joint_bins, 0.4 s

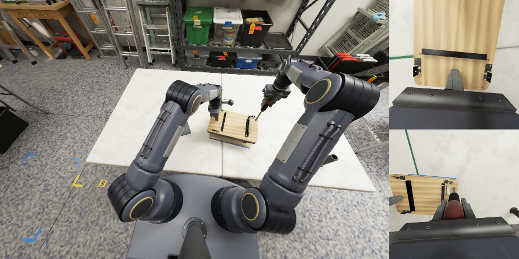R joints 2 42 -16 64 -9 69 -10, 581 -350 252, 2 1 -100, -1 -100 -1, 35. L joints -33 73 -20 60 15 54 97, 560 -90 113, -4 -20 -98, -98 18 0, 0. Torso joints 560. Base. Camera 42 5 799, 52 5 -85, 10 -100 0

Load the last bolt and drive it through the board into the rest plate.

128 128 128 128 128 128 128 1 128 128 128 128 128 128 128 0 128 128 128 128
